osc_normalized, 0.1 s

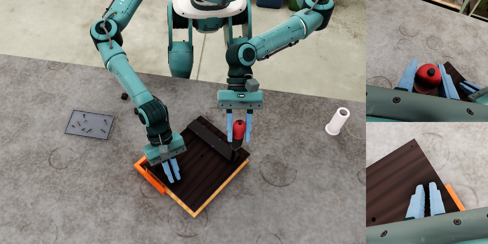R 700 -217 826, 55 22 -80, 37 -93 0, 10. L 685 -45 1001, 79 -9 -61, -13 -99 -2, 34. Base. Camera 1154 -239 1830, -54 6 -84, 10 100 0

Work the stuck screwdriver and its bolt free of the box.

[0.000, 0.000, -0.003, 0.000, 0.000, 0.000, 0.80, 0.002, 0.012, 0.000, -0.003, 0.005, -0.002, 0.81, 0.000, 0.000, 0.000]
